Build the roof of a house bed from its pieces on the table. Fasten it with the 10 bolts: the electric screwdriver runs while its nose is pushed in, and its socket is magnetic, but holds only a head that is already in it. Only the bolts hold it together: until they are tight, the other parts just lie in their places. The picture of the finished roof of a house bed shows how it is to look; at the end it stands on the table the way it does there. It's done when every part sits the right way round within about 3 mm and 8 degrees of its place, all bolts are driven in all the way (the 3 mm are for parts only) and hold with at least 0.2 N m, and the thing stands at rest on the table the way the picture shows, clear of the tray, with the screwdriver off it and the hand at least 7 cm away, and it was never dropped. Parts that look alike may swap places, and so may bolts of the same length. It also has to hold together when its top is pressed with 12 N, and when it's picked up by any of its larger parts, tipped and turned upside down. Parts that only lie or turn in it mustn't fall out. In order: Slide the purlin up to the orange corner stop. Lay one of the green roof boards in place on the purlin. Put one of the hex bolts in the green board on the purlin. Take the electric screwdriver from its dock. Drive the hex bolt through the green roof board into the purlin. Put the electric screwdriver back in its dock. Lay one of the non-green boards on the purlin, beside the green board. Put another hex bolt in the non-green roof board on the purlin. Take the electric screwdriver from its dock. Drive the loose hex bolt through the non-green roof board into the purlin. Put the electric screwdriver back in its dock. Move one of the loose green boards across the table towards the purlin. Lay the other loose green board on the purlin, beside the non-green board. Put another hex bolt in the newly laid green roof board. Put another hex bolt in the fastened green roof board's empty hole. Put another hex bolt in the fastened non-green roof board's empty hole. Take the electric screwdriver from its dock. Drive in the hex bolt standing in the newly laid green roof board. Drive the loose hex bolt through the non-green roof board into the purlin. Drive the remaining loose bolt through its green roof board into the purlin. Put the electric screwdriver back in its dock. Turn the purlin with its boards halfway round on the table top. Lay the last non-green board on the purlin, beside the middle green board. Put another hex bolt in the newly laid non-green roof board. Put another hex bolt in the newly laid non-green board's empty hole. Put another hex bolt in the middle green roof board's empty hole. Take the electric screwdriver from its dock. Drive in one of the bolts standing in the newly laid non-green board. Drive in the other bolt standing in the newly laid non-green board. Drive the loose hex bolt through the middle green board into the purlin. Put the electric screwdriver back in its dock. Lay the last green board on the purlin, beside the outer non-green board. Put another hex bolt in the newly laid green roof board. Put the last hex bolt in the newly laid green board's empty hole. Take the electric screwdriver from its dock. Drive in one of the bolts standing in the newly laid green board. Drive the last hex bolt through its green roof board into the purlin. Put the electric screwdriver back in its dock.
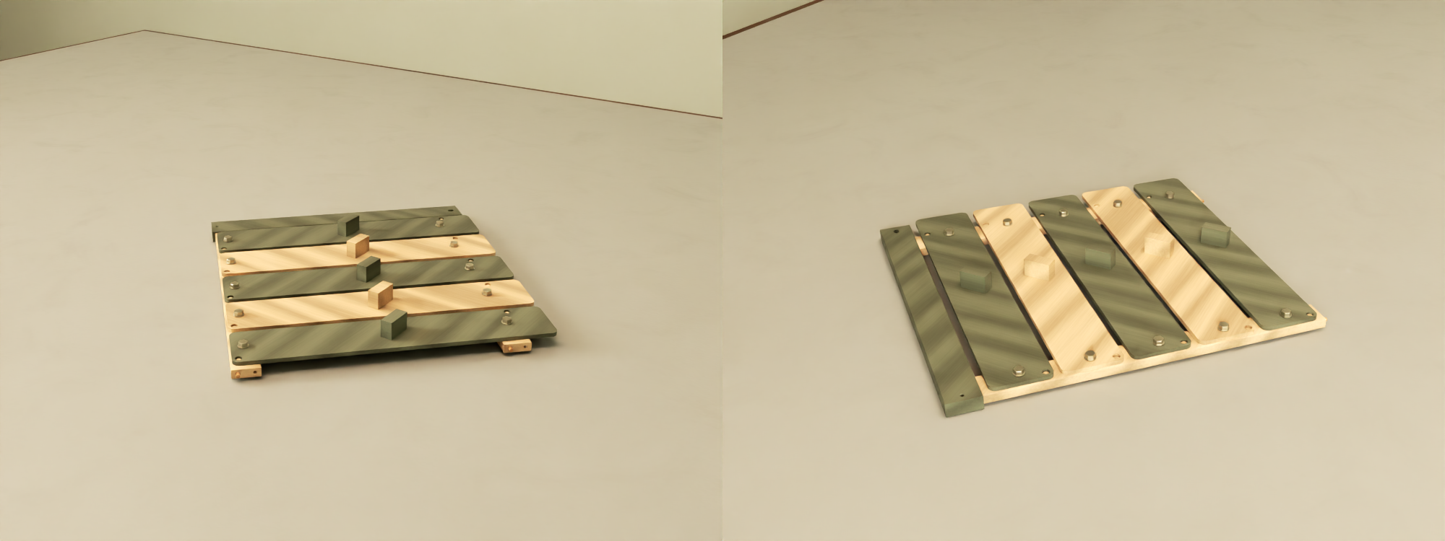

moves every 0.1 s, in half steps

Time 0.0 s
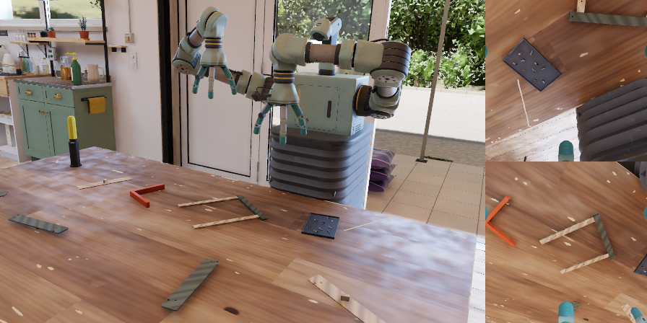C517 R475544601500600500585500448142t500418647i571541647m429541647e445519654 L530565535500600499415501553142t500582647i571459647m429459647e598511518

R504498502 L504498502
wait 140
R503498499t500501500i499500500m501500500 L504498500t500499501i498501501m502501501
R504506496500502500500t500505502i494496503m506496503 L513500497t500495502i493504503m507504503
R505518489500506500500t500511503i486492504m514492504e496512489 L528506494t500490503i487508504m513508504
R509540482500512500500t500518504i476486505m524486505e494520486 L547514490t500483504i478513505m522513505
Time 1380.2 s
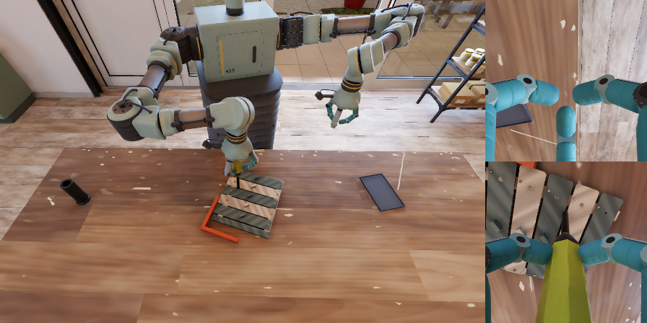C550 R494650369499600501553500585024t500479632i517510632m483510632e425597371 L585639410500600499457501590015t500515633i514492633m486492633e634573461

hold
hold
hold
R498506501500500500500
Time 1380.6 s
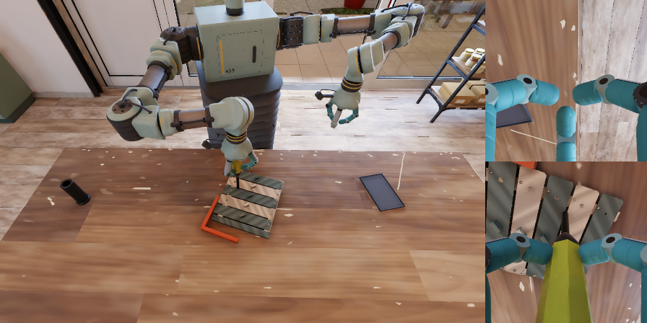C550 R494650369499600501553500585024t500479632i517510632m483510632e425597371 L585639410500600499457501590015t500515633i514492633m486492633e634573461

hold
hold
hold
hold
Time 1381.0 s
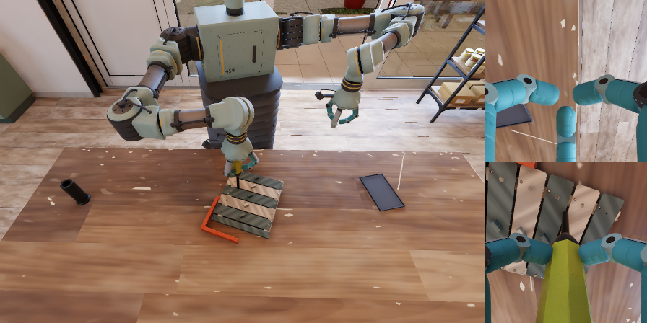C550 R494650369499600500553500585024t500479632i517510632m483510632e425597371 L585639410500600499457501590015t500515633i514492633m486492633e634573461

Re499484498
hold
R497500502
R498492504500500500500
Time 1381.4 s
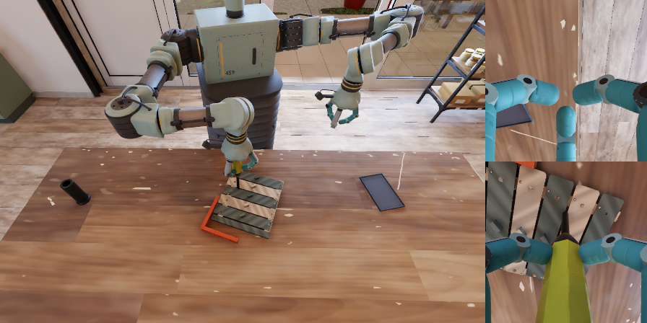C550 R494650369499600500553500585024t500479632i517510632m483510632e424594371 L585639410500600499457501590015t500515633i514492633m486492633e634574461

R498486504
R498482504
R497476502
R497474502
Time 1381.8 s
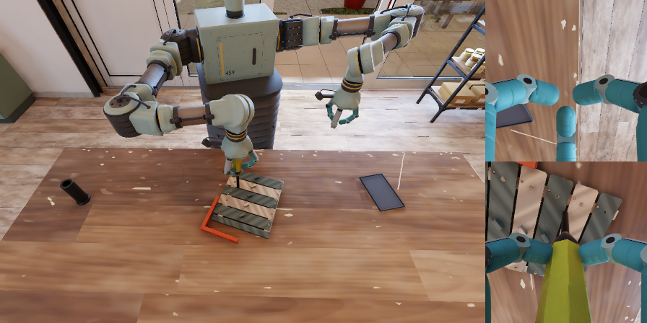C550 R494648369499600501553500585024t500479632i517510633m483510633e425592371 L585639410500600499457501590015t500515633i514492633m486492633e634574461

R496478505m512492491
R498484508
R500488522i487492491
R501488538
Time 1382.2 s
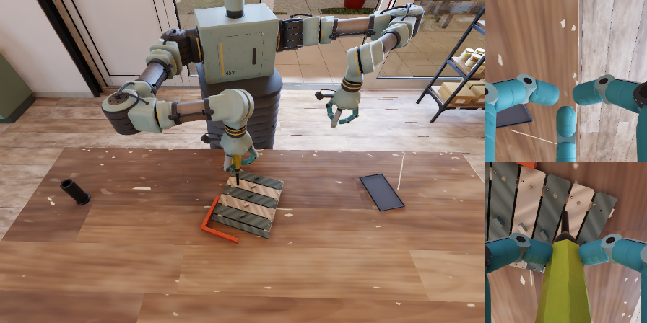C550 R494645370499600500553500585024t500479632i517510633m483510633e424591371 L585639410500600499457501590015t500515633i514492633m486492633e634574461

R503490555m512492492
R503492565
R502494564
R499496553
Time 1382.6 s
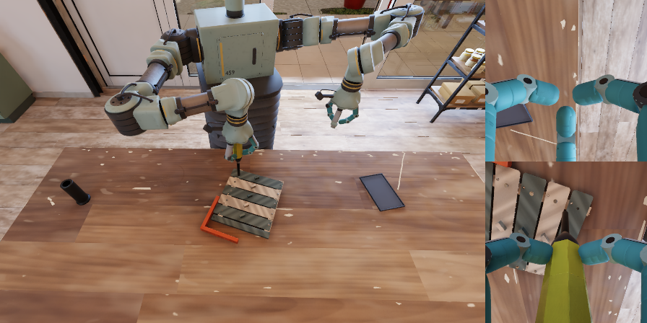C550 R495644381499600500553500585024t500479632i517510633m483510633e426592371 L585639410500600499457501590015t500515633i514492633m486492633e634574461

R499498534
R498498518
Ri488492491m511493492
hold
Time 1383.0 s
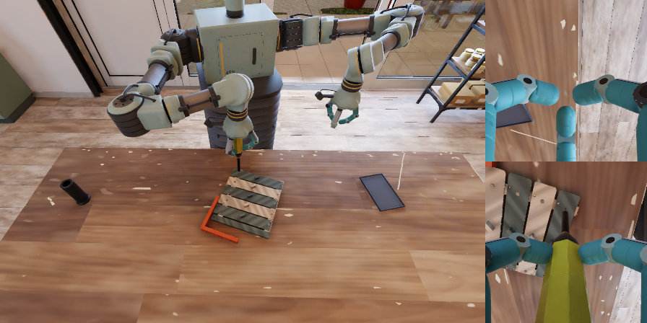C550 R495644385499600500553500585024t500479632i517510633m483510633e427592371 L585639410500600499457501590015t500515633i514492633m486492633e634574461

hold
hold
hold
hold
hold
R497496502
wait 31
R497500502
R496504501
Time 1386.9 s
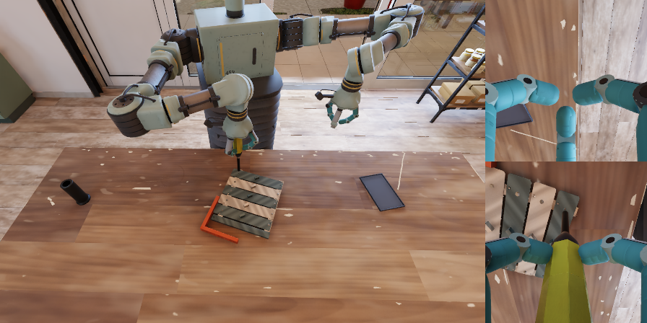C550 R495645386499600500553500585024t500479632i517510633m483510633e427592371 L585639410500600499457501590015t500515633i514492633m486492633e634574461

R496504501
R496502501
hold
R497498502
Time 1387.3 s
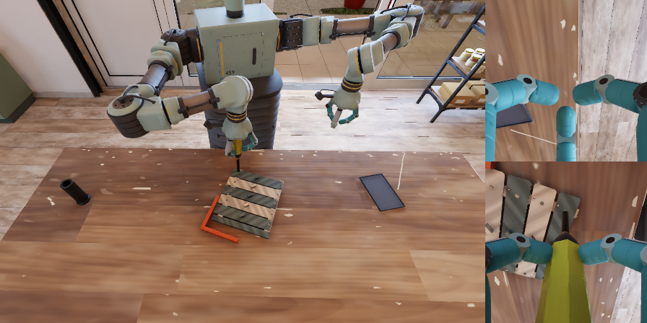C550 R494646385499600500553500585024t500479632i517510633m483510633e427593371 L585639410500600499457501590015t500515633i514492633m486492633e634574461

R497498502
hold
R498498501
hold
R499498503
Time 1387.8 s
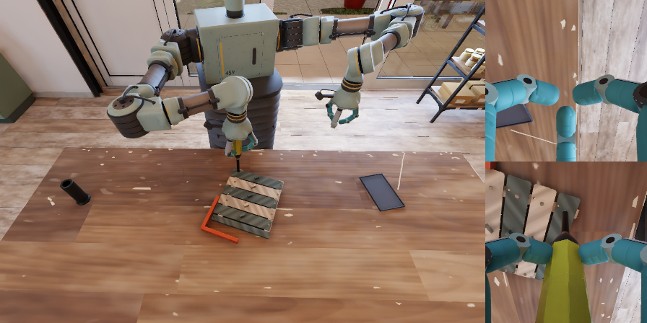C550 R494646385499600500553500585024t500479632i517510633m483510633e427594371 L585639410500600499457501590015t500515633i514492633m486492633e634574461

hold
R498498504
R495498503
hold
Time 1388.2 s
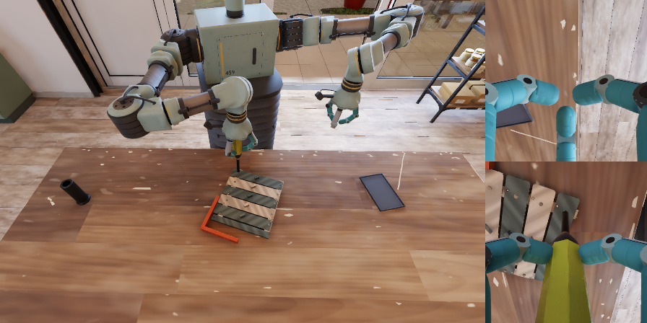C550 R494646386499600501553500585024t500479632i517510633m483510633e427594371 L585639410500600499457501590015t500515633i514492633m486492633e634574461

R494498499
hold
R499498498
R503498501t500509494
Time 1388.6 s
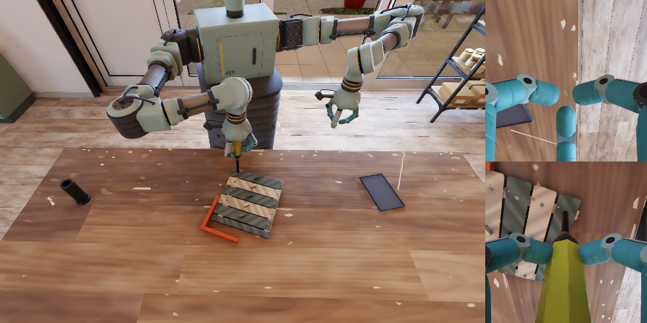C550 R494647385499600501553500585024t500479632i517510633m483510633e426594371 L585639410500600499457501590015t500515633i514492633m486492633e634574461

R504498502
hold
R499498506
R496498508m511492492
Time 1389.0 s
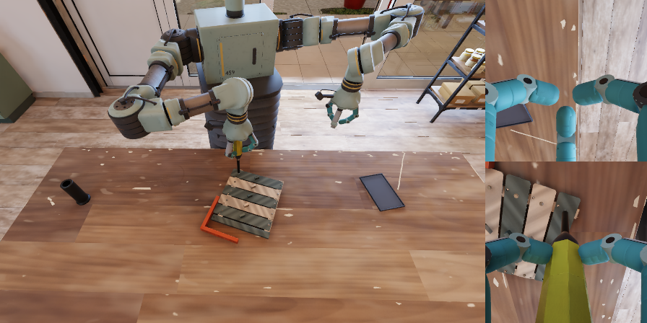C550 R495647386499600500553500585024t500479632i517510633m483510633e427594371 L585639410500600499457501590015t500515633i514492633m486492633e634574461

R494498506
R493498500
R493496497i488491491m512492492
R496498498
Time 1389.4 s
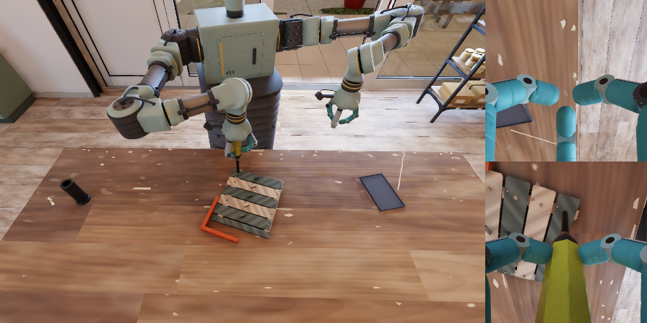C550 R494647385499600500553500585024t500479632i517510633m483510633e426594371 L585639410500600499457501590015t500515633i514492633m486492633e634574461

R500498500
hold
R499496503
Ri488492491
hold
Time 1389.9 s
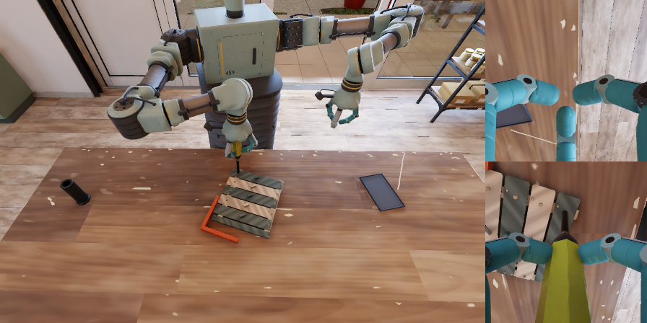C550 R494647385499600501553500585024t500479632i517510633m483510633e426595371 L585639410500600499457501590015t500515633i514492633m486492633e634574461

hold
Rm511493492e502488499
hold
R498498501
R498498501
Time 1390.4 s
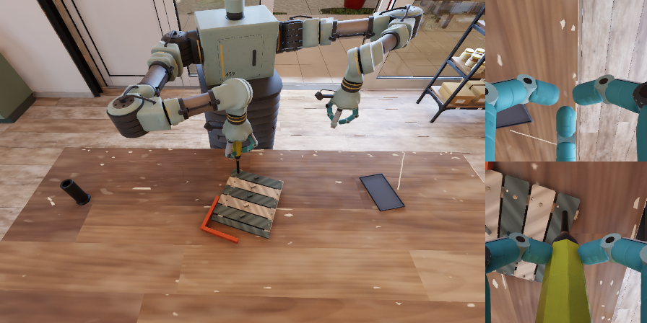C550 R494647385499600500553500585024t500479632i517510633m483510633e426593371 L585639410500600499457501590015t500515633i514492633m486492633e634574461

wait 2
R497498502
hold
R498498501
R498498501
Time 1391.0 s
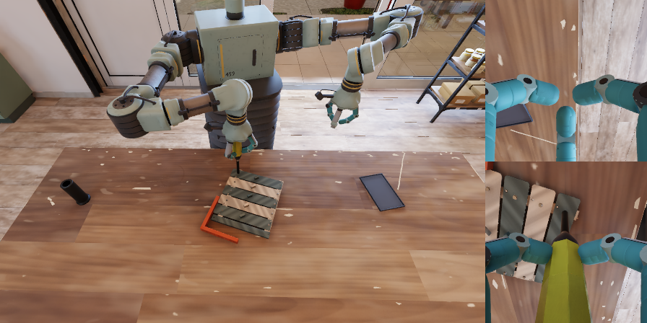C550 R494648385499600500553500585024t500479632i517510633m483510633e426594371 L585639410500600499457501590015t500515633i514492633m486492633e634574461

hold
R497498502
Rm511492492
hold
R498498501
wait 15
Rt500510494
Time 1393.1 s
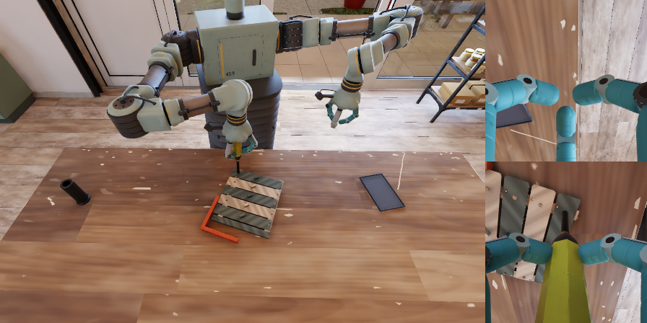C550 R494648385499600501553500585024t500479632i517510633m483510633e426594371 L585639410500600499457501590015t500515633i514492633m486492633e634574461

hold
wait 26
Ri489491492
hold
R497500502
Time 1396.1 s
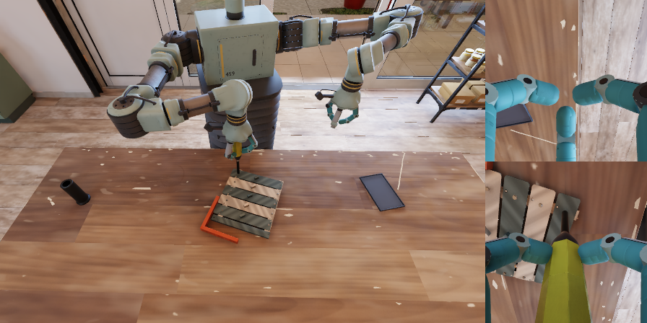C550 R494648385499600501553500585024t500479632i517510633m483510633e426594371 L585639410500600499457501590015t500515633i514492633m486492633e634574461

R497506502
R498510501
R498516501
R498518501i488491492
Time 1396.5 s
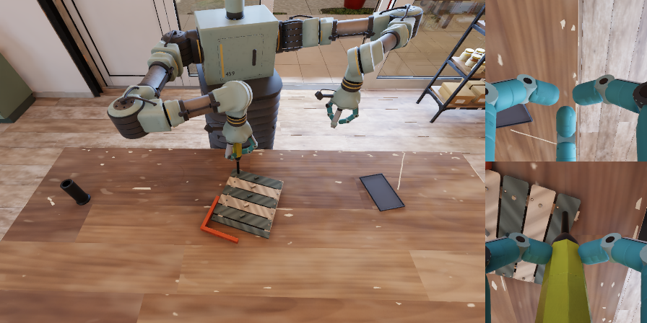C550 R494649385500600500553500585025t500479632i518510632m483510632e426595371 L585639410500600499457501590015t500515633i514492633m486492633e634574461

R498520501i488491491
R497524502t500511493i487491490m512491491
R496530501i484491489m515491489
R496532501t500513493i483491488m517490488
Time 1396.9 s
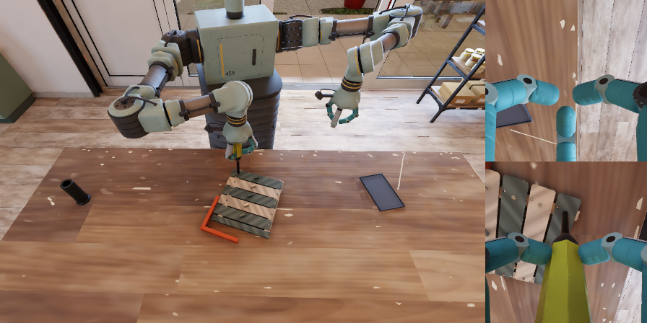C550 R495650385500600500553500585025t500479631i518510631m483510632e426595371 L585639411500600499457501590015t500515633i514492633m486492633e634574461

Rt500514493i481490487m518490487
Rt500515492i480489486m519489486
hold
hold
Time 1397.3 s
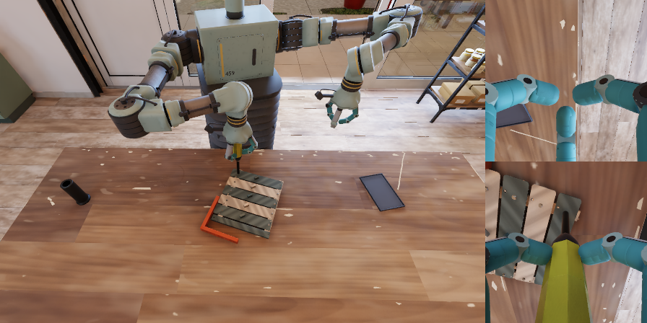C550 R495650385499600500553500585025t500479631i518510631m483510632e426595371 L585639411500600499457501590015t500515633i514492633m486492633e634574461

hold
hold
hold
hold
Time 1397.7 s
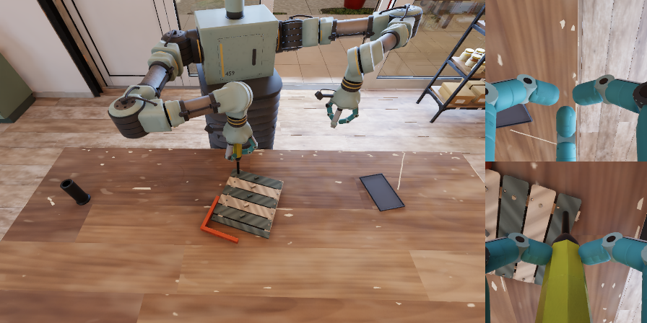C550 R495650385499600500553500585025t500479631i518510631m483510632e426595371 L585639411500600499457501590015t500515633i514492633m486492633e634574461

hold
R494526502
hold
hold
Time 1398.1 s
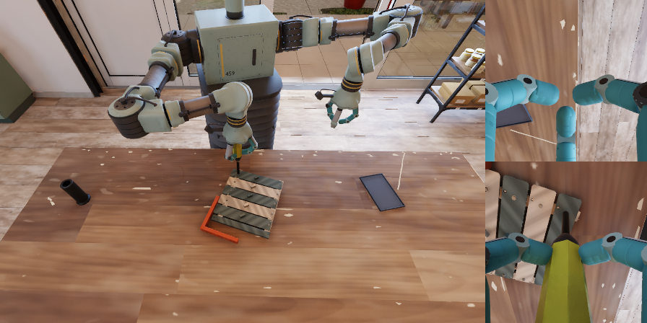C550 R494650385500600500553500585025t500479631i518510631m483510632e426595371 L585639410500600499457501590015t500515633i514492633m486492633e634574461

Rt500514492
hold
Rm518489486
R497528502
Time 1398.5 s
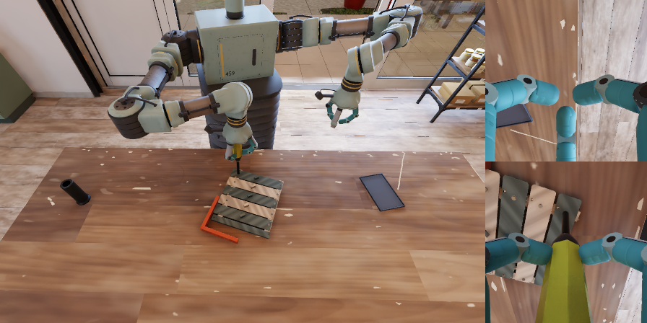C550 R494650385500600500553500585025t500479631i518510631m483510632e426595371 L585639411500600499457501590015t500515633i514492633m486492633e634574461

R495530503
hold
hold
hold
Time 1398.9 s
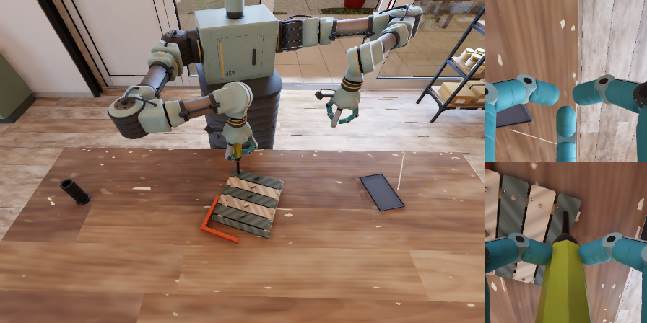C550 R494650385500600500553500585025t500479631i518510631m483510632e426595371 L585639411500600499457501590015t500515633i514492633m486492633e634574461

hold
hold
hold
hold
